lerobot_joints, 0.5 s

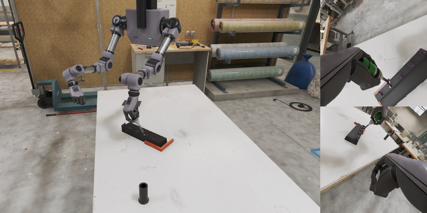R joints 28 6 74 38 -84 -60, 578 -229 143, 0 0 -100, 50 87 0, 0, tips 15 41 108, 21 49 109, 5 44 70, -11 41 62, -27 38 56. L joints 41 -8 56 -10 -77 -23, 637 215 179, -24 31 -92, -87 36 34, 29, tips 15 -24 124, 22 -69 126, 5 -68 125, -12 -43 56, -28 -40 51. Torso joints 563. Base. Camera 1635 781 831, -83 -34 -45, -39 92 2
{"right_j1.pos": 27.9, "right_j2.pos": 6.5, "right_j3.pos": 73.9, "right_j4.pos": 38.2, "right_j5.pos": -83.5, "right_j6.pos": -60.2, "right_grip.pos": 0, "right_thumb_x.pos": 15.5, "right_thumb_y.pos": 40.7, "right_thumb_z.pos": 107.9, "right_index_x.pos": 21.1, "right_index_y.pos": 49.5, "right_index_z.pos": 108.8, "right_middle_x.pos": 5.0, "right_middle_y.pos": 43.6, "right_middle_z.pos": 69.5, "right_ring_x.pos": -11.5, "right_ring_y.pos": 40.8, "right_ring_z.pos": 62.0, "right_little_x.pos": -27.3, "right_little_y.pos": 38.4, "right_little_z.pos": 55.7, "left_j1.pos": 40.8, "left_j2.pos": -8.5, "left_j3.pos": 55.6, "left_j4.pos": -10.2, "left_j5.pos": -77.2, "left_j6.pos": -22.8, "left_grip.pos": 30, "left_thumb_x.pos": 14.7, "left_thumb_y.pos": -24.5, "left_thumb_z.pos": 124.2, "left_index_x.pos": 22.4, "left_index_y.pos": -68.6, "left_index_z.pos": 125.6, "left_middle_x.pos": 5.0, "left_middle_y.pos": -68.2, "left_middle_z.pos": 125.5, "left_ring_x.pos": -11.8, "left_ring_y.pos": -42.9, "left_ring_z.pos": 55.8, "left_little_x.pos": -27.7, "left_little_y.pos": -40.1, "left_little_z.pos": 50.6, "t1.pos": 562.9, "forward.pos": 0.0, "left.pos": 0.0, "turn_left.pos": 0.0}

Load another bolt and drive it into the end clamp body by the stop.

{"right_j1.pos": 27.9, "right_j2.pos": 6.5, "right_j3.pos": 73.8, "right_j4.pos": 38.2, "right_j5.pos": -83.5, "right_j6.pos": -60.2, "right_grip.pos": 0, "right_thumb_x.pos": 16.2, "right_thumb_y.pos": 41.6, "right_thumb_z.pos": 107.4, "right_index_x.pos": 21.1, "right_index_y.pos": 48.6, "right_index_z.pos": 108.5, "right_middle_x.pos": 5.0, "right_middle_y.pos": 43.6, "right_middle_z.pos": 69.6, "right_ring_x.pos": -11.5, "right_ring_y.pos": 40.7, "right_ring_z.pos": 62.1, "right_little_x.pos": -27.3, "right_little_y.pos": 38.4, "right_little_z.pos": 55.8, "left_j1.pos": 40.9, "left_j2.pos": -8.5, "left_j3.pos": 55.6, "left_j4.pos": -10.2, "left_j5.pos": -77.3, "left_j6.pos": -22.9, "left_grip.pos": 14, "left_thumb_x.pos": 17.7, "left_thumb_y.pos": -53.7, "left_thumb_z.pos": 114.2, "left_index_x.pos": 22.4, "left_index_y.pos": -52.6, "left_index_z.pos": 120.5, "left_middle_x.pos": 4.0, "left_middle_y.pos": -51.7, "left_middle_z.pos": 118.6, "left_ring_x.pos": -11.6, "left_ring_y.pos": -43.0, "left_ring_z.pos": 55.7, "left_little_x.pos": -27.5, "left_little_y.pos": -40.2, "left_little_z.pos": 50.5, "t1.pos": 563.0, "forward.pos": 0.0, "left.pos": -0.1, "turn_left.pos": 0.0}
